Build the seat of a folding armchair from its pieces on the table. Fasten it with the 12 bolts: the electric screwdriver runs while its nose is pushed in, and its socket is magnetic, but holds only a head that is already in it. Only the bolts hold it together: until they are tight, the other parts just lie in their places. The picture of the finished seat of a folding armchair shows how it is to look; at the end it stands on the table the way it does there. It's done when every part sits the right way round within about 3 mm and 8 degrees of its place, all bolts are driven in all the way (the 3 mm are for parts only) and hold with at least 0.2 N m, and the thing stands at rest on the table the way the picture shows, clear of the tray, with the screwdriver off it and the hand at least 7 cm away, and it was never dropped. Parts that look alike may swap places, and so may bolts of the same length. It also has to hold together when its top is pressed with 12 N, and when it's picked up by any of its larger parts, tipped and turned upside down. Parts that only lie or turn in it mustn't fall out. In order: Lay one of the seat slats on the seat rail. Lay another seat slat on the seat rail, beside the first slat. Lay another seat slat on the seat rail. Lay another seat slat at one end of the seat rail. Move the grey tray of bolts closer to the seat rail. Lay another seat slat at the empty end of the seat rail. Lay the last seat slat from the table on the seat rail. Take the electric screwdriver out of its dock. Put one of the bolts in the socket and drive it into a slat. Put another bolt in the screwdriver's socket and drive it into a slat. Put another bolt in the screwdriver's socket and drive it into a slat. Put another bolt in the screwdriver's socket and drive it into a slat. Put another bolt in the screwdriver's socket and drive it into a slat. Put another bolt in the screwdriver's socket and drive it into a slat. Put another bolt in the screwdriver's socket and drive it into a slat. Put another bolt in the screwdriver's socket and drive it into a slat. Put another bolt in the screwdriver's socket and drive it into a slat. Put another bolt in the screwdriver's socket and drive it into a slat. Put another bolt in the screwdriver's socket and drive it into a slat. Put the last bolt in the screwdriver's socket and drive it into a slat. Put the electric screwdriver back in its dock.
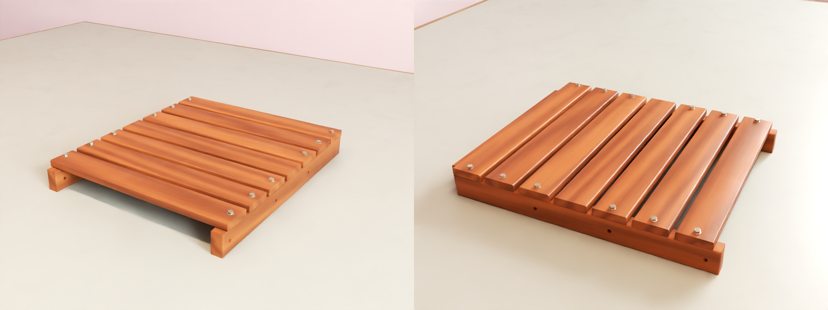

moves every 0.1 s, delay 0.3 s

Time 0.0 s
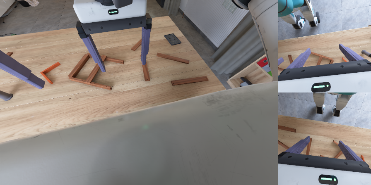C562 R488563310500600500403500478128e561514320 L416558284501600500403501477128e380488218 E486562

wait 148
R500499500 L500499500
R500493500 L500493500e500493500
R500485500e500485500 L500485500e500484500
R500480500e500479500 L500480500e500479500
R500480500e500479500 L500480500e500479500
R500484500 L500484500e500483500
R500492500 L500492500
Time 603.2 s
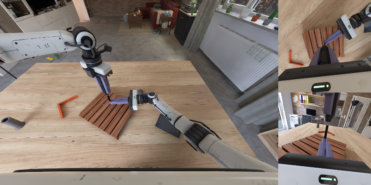C550 R456626339401512498498500600001e559598276 L457600338499600499592500462029e397526292 E500550

L499501499500456500500e500495499
L499501500500457500500
L499501500500466500500
L500500500500486500500
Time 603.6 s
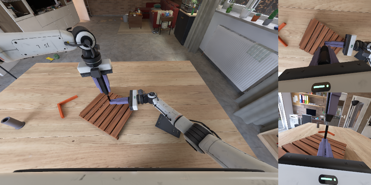C550 R456626338401512498498500600001e559598276 L456600338500600499595500530029e397526292 E500550

L500500500500501500500
L500500500500506501500
L501501500500507501500
L500501500500508500500
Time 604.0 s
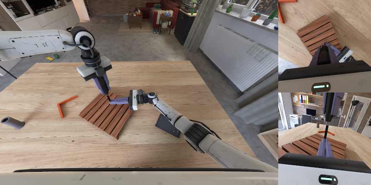C550 R456626338401512498498501600001e559598276 L456600338501600499571500570029e397524292 E500550

L500501500500508500500
L500501500500507500500
L501501500500506500500
hold
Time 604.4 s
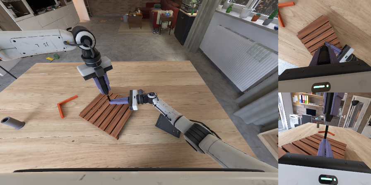C550 R456626338401512498498500600001e559598276 L456600338500600499578501563029e397525292 E500550

hold
hold
hold
hold
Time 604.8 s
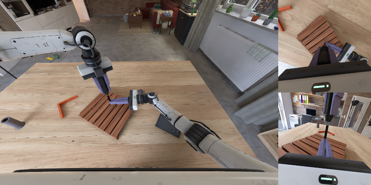C550 R456626339401512498498501600001e559598276 L456600338500600499583501556029e397525292 E500550

hold
hold
L500500500
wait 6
R500499500500500500515
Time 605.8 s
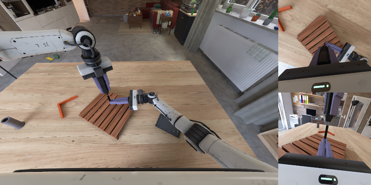C550 R456626339401512498498500600001e559598276 L456600338500600498583501556029e397525292 E500550

R500499500500500500508
hold
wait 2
L500499500
hold
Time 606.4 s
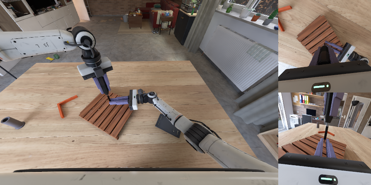C550 R456625339401512498498500600012e559598276 L456600338500600499583501556029e397525292 E500550

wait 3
R501501499
R507500500
R514497500
R522490499
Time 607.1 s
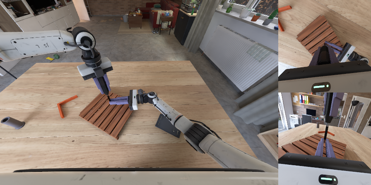C550 R456625339401512498498500600010e559598276 L456600338500600499583500556029e397525292 E500550

R527483497 L499499500
R530474492501499500500 L498499505
R532468485503497498500 L494499512
R535476474510490493500 L489500521
